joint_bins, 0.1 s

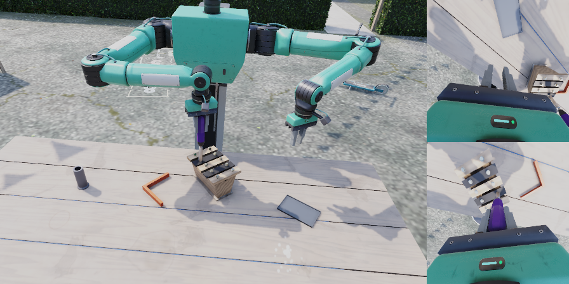R joints 86 20 -88 109 -94 91 64, 481 4 1038, 1 0 -100, 42 -91 0, 28. L joints 103 71 -112 119 -91 79 -103, 481 372 1012, -1 0 -100, 50 -86 0, 22. Torso joints 705. Base. Camera 1412 95 1659, -81 -4 -59, -7 100 4

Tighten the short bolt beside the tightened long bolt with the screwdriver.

128 128 128 128 128 128 128 1 128 128 128 128 128 128 128 53 128 128 128 128
